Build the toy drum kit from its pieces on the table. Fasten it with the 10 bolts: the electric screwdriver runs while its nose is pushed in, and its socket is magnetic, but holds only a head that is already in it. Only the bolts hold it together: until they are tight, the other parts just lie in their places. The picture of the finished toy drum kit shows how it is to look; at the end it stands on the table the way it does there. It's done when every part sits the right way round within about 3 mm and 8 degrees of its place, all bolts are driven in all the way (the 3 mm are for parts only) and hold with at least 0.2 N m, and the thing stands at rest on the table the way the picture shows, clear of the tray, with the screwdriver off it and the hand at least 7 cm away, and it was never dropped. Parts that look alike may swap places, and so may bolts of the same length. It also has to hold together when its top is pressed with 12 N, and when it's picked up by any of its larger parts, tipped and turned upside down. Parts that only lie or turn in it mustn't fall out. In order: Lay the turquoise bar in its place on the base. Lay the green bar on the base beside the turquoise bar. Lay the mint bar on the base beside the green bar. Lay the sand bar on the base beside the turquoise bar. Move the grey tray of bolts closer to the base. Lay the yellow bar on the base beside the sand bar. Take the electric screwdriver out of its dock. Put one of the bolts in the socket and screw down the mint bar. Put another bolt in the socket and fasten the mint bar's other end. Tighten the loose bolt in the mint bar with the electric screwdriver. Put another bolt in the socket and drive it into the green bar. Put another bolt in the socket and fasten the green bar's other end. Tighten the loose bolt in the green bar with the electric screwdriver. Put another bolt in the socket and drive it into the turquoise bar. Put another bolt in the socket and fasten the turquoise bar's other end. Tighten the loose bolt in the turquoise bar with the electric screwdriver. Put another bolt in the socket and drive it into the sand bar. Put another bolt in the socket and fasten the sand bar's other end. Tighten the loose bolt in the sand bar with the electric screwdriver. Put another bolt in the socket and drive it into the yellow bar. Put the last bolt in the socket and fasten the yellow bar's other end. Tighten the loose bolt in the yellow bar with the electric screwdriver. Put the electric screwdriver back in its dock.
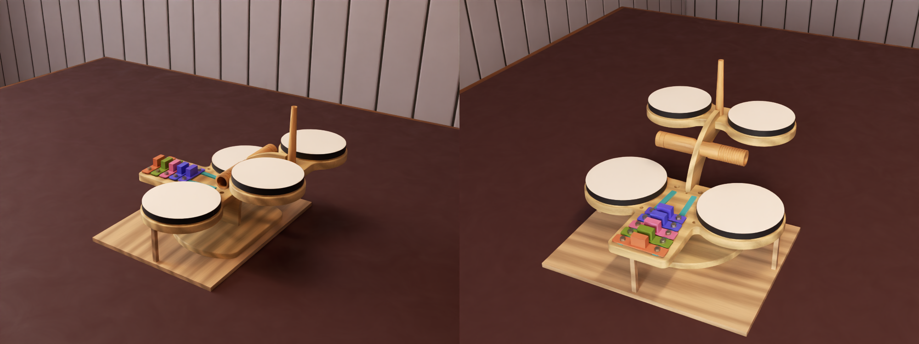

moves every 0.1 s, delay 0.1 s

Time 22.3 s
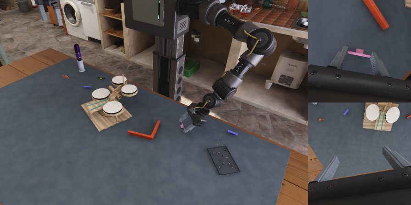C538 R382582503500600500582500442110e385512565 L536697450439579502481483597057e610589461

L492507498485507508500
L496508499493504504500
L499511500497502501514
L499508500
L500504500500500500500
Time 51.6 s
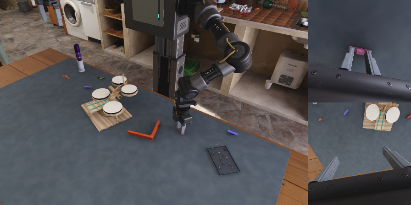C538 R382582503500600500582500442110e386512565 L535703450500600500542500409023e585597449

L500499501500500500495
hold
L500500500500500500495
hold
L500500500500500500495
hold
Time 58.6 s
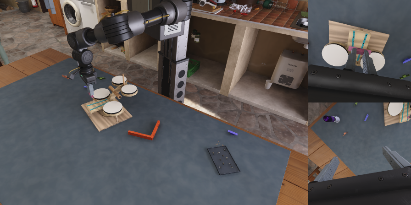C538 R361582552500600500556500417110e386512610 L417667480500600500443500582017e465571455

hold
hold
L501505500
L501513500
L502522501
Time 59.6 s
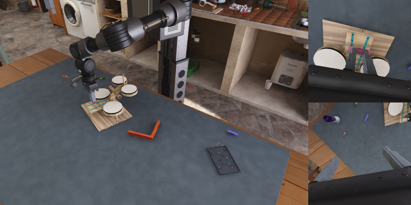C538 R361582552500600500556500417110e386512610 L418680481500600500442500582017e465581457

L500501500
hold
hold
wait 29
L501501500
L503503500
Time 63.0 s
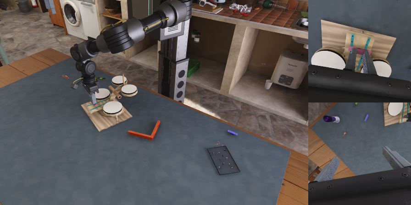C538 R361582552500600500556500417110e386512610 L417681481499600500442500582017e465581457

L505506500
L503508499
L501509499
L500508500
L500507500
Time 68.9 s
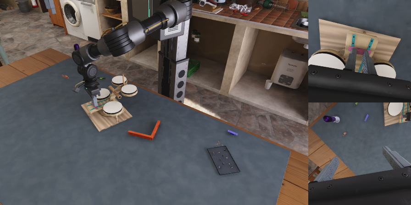C538 R361582552500600500558500418110e386512610 L419686481499600500442500582020e465584457

R511524507501474500500e502494509 L500492500
R514531508501466499493 L502482499500500500503
R518536509501460499500e495505508 L508474494500499500500
R519538509501458499497 L516472487500498500508
R518539510502456499500 L525472478500497500500
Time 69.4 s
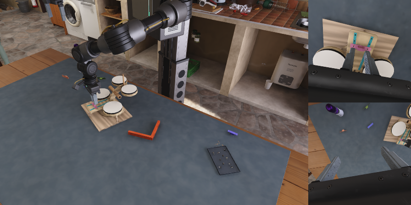C538 R367595555500600502588500453103e385512613 L420680480499600500442500581027e467580454

R517539509502456498496e485520503 L532472472500496499506
R517540509502456498500 L536474469501495499500
R516541510501456498497 L536475469501495500505e540478473
R516541510501456498500e485525498 L536475470500496500500
R517539510501456497497 L537475470500496500506
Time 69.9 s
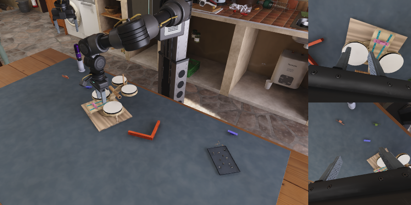C538 R376617561500600505593498536093e377522613 L437665465499600500436499577043e488567438

R517540511502456497500 L538476470500495499500
R517537509501457497497 L537472469500495499505e545479484
R518539509501456496500e488529492 L538474468500495499500
R517539510501456496497 L537474468500495500504e544475491
R516540510501456496500 L533476472500496500500
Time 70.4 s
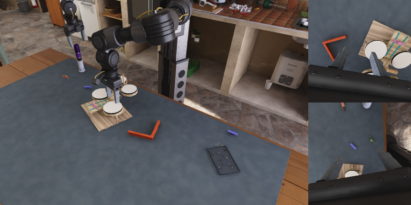C538 R385637565501600508541492591084e372536610 L456652449499600500430500571058e512558430

R516541509501456496497 L528480477500497499500
R516540509501456495500e492537490 L522485482500497499500
R517541509501456495497 L515490487
R516541510501457495500e493544493 L507495494
R517541510501456495497 L502498498500500500505
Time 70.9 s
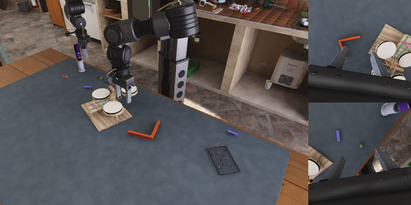C538 R393658570502599511466490593078e368554604 L468644439499600500426499567058e524554429

R517540510501457494500
R517540510500456494496e499543494
R517539509500456494500 L500500500500500500497
R517538509500458494500e502543496
R514535507500466495500 L500500501e499499501
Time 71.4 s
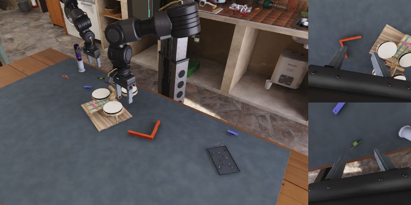C538 R402678575502599514410496543071e368575600 L468643439499600500426499567060e524554429

R510530505500476496500
R505524502500487498500e504521498
R503522502500495499503e503525503
R500512500500499500500 L500500500
hold
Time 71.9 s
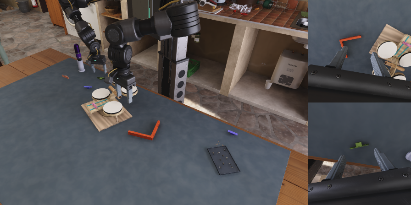C538 R406692576503599515401500514072e370586600 L468644439499600500426499567060e524554429

R500500500500500500496
hold
hold
hold
hold
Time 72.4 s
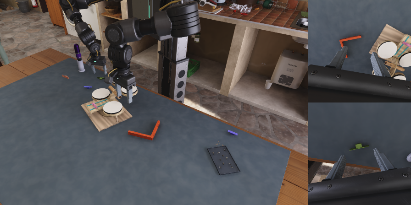C538 R406692576503599516401500514070e370586600 L468644439499600500426499567060e524554429

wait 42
R500500500500500500495
R499504499502500500500
R499508496506500500500
R499513494509501499504
R500516492511501498504
R500517493510501499504
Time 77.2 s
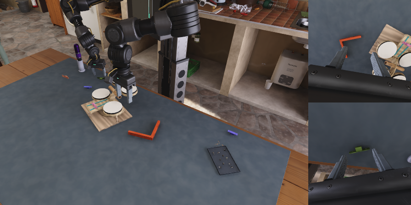C538 R405697574504596526401500515059e374590592 L468644439499600500426499567060e524554429

R501515496508500499504
R501513502504500500504
R501511505502500500504
R500508505500500500504
R500504503500500500504
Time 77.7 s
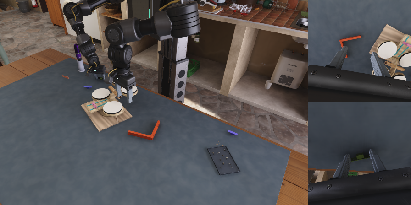C538 R406703575505594534401500515045e378596587 L468643439499600500426499568060e524554429

R500501501500500500504
R500500501500500500504
R500500501500500500504
R500500501500500500504
R500500500500500500504
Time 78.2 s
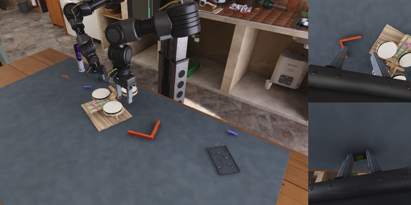C538 R405704575505594534401500515029e378596588 L468644439499600500426499567060e524554429

R500500500500500500504
R500500500500500500504
R500500500500500500504
R500500500500500500504
R500500500500500500504
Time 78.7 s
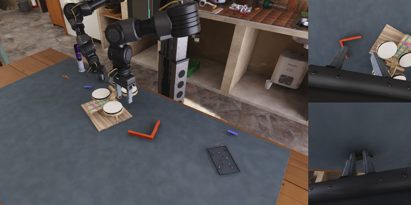C538 R405704575505594534401500515018e378596588 L468644439499600500426499567060e524554429

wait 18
R500499500499500499500
R501496500495498497500e491501518
R501493501490496495500
R500491502483493492500e479496551
R500489502478491490500
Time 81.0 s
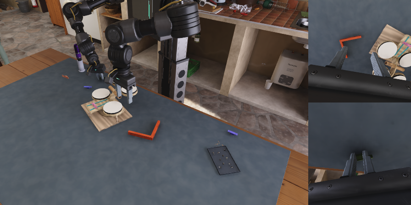C538 R406702575508596528401504513017e375596594 L468644439499600500426499567060e524554429

R500491503474490489500
R501494502472490489500
R501497502471490489500
R501498502470489490500
R500498503469490492500
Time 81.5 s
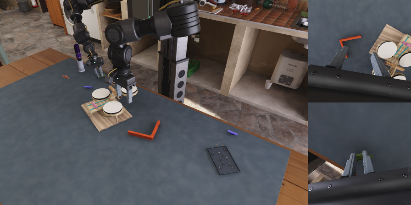C538 R406698576526595484404524487017e367595636 L468644439499600500426499567060e524554429

R500498503469490493500
R500498503469491495500
R499499503468492496500
R499499504468493496500
R499499505468493497500
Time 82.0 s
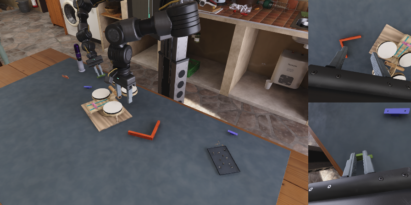C538 R406697577540573444410518459017e375602661 L468643439499600500426499567060e524554429

R499499504471495498500e513518515
R500501504475496499500
R500503502483498500500
R500506502490499500500
R501509501
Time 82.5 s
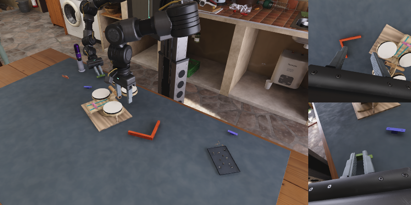C538 R406698579546544423414501449017e380610665 L468643439499600500426499567060e524554429

R501510501499500500514
R501506500500500500513
R500502500
hold
hold
